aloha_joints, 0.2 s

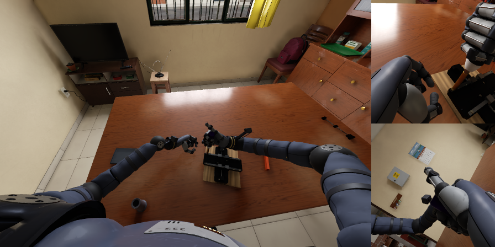R joints 66 30 -117 71 29 75 131, 420 -20 220, -74 62 27, 66 74 11, 0, tips 68 95 78, 21 33 75, 6 28 64, -11 26 57, -27 35 69. L joints 12 27 -37 97 66 -38 21, 465 8 72, -20 -76 -61, -97 26 0, 3, tips 18 -34 106, 18 -60 108, 7 -44 74, -10 -40 66, -22 -39 59. Torso joints 745. Base. Head 9 50. Camera 126 13 692, 63 10 -77, 16 -99 0
[0.213, 0.475, -0.644, 1.690, 1.154, -0.670, 0.368, 0.03, 0.018, -0.034, 0.106, 0.018, -0.060, 0.108, 0.007, -0.044, 0.074, -0.010, -0.040, 0.066, -0.022, -0.039, 0.059, 1.145, 0.528, -2.036, 1.236, 0.499, 1.318, 2.282, 0.00, 0.068, 0.095, 0.078, 0.021, 0.033, 0.075, 0.006, 0.028, 0.064, -0.011, 0.026, 0.057, -0.027, 0.035, 0.069, 0.745, 0.000, 0.000, 0.000, 0.163, 0.873]

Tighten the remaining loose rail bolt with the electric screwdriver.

[0.211, 0.476, -0.644, 1.692, 1.152, -0.670, 0.369, 0.03, 0.018, -0.034, 0.107, 0.018, -0.060, 0.108, 0.006, -0.043, 0.074, -0.010, -0.040, 0.065, -0.021, -0.039, 0.059, 1.149, 0.539, -2.032, 1.258, 0.490, 1.311, 2.261, 0.00, 0.064, 0.095, 0.079, 0.021, 0.033, 0.070, 0.005, 0.031, 0.059, -0.011, 0.029, 0.053, -0.027, 0.036, 0.066, 0.745, 0.000, 0.000, 0.000, 0.161, 0.873]
